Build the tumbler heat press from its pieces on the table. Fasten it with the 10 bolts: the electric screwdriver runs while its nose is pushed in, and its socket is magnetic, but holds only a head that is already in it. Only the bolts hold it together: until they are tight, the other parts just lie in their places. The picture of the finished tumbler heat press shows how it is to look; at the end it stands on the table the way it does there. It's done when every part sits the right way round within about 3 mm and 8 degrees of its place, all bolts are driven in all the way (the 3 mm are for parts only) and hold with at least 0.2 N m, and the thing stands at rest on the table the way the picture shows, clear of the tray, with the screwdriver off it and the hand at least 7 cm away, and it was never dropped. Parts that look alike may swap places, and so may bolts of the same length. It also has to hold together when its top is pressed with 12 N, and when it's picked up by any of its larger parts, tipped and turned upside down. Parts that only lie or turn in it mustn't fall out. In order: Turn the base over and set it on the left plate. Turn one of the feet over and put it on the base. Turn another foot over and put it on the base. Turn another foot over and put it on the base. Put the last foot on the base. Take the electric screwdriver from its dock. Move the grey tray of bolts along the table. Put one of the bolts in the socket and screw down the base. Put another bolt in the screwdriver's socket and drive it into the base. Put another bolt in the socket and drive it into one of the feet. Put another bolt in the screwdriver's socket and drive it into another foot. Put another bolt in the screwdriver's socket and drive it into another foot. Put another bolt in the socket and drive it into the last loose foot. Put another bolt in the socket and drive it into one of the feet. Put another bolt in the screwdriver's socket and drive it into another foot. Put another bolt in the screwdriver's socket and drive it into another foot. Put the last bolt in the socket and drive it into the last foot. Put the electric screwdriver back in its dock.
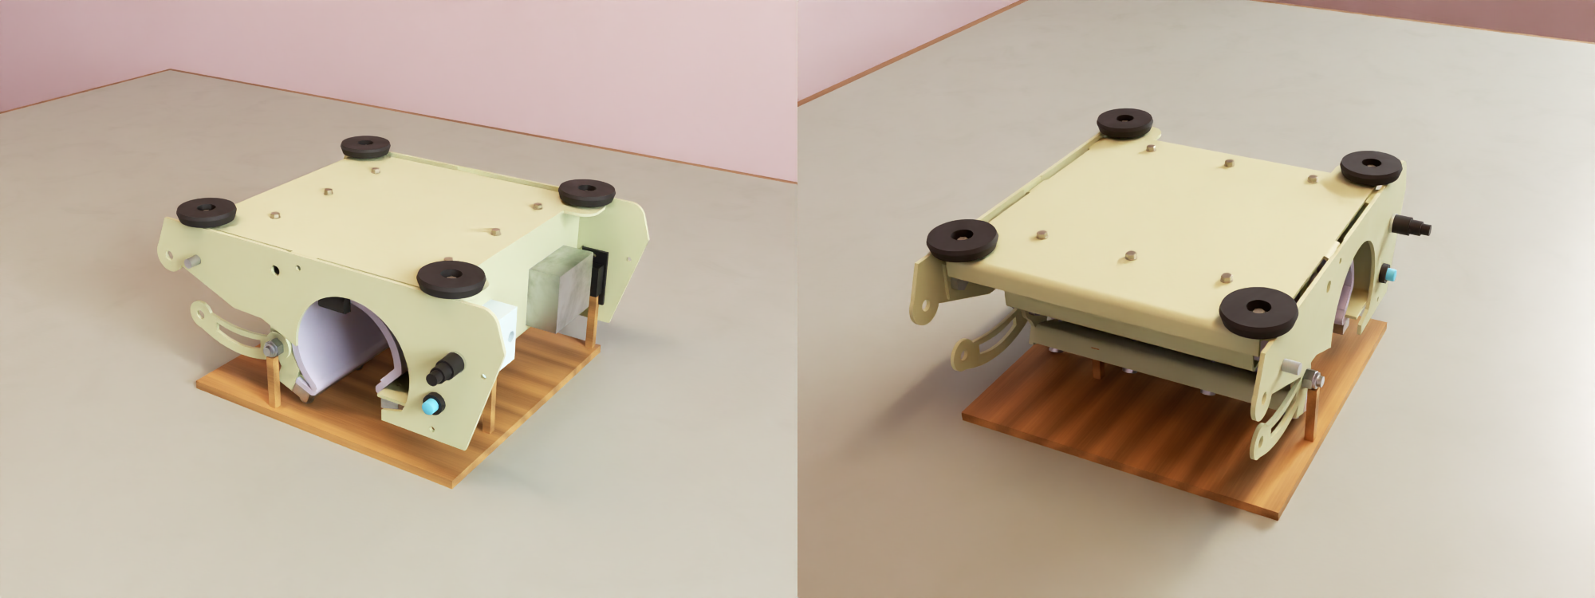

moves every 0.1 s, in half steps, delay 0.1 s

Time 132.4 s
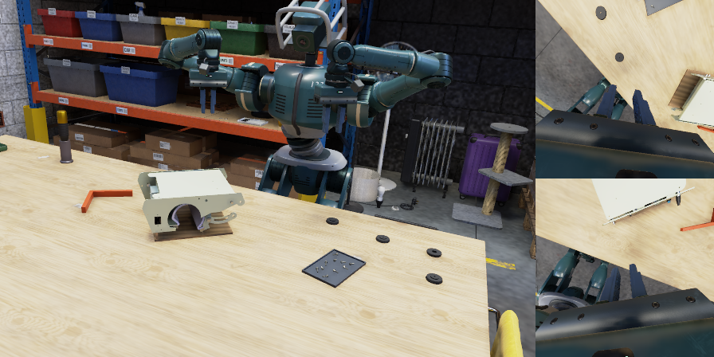C520 R457571597500600500402500478017e416534658 L550572559501600501405501470030e621527577

B504522497
B504520497
B503518497
B503515497
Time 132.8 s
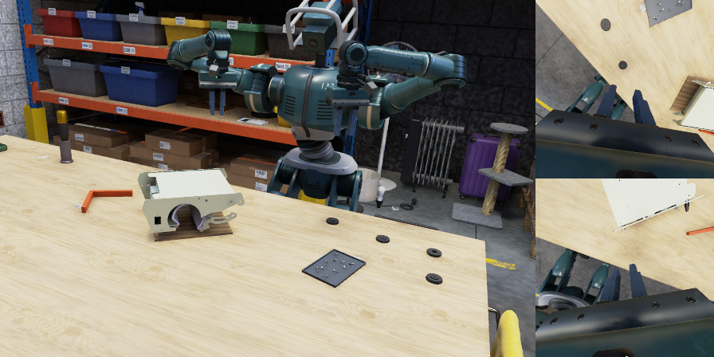C520 R465571593500600500402500479017e426534654 L557572554501600501404501471030e630527570

B502513498
B502510499
B501507499
B501504499
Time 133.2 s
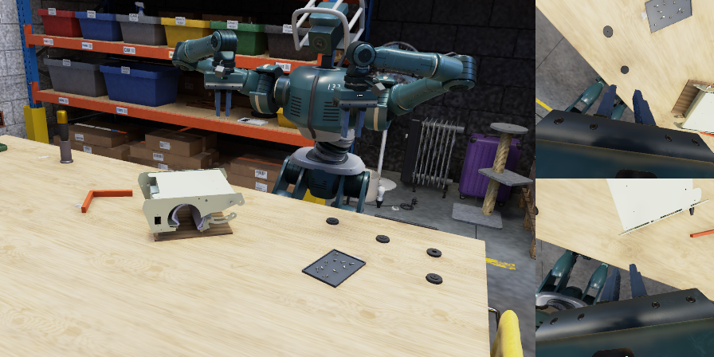C520 R469571590500600500402500480017e430534652 L561572551501600501404501472030e633527567

hold
hold
hold
hold
hold
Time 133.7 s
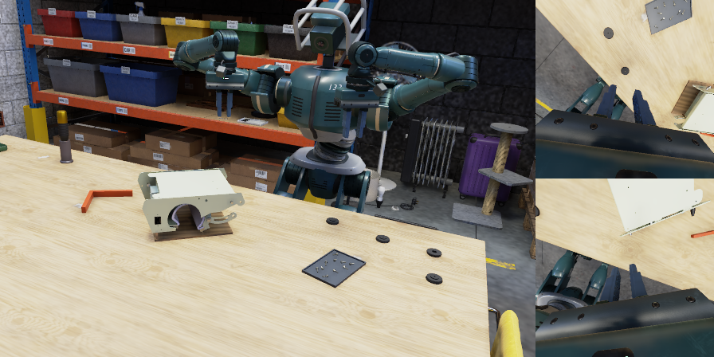C520 R469571590500600500402500480017e430534652 L561572550501600501404501472030e633527567

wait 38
L503504499500504500516
L507514495500510500500
L515530490500522500528
L526550487500536500500
L535566482500550500500
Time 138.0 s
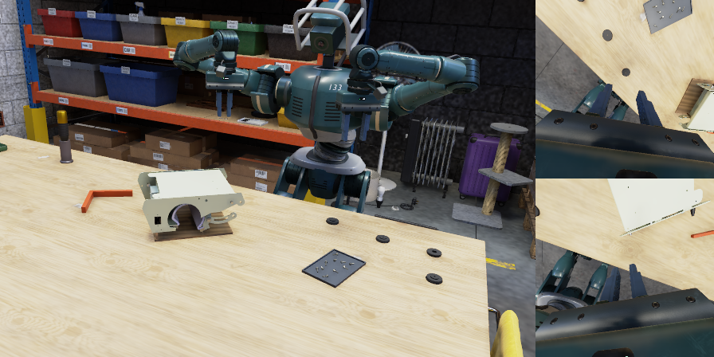C520 R469571590500600500402500480017e430534652 L564576549501600501401501483052e636531566

L539580478500560500500
L540586476500564500500
L542588477500568500500
L545588476500568500500e535542510
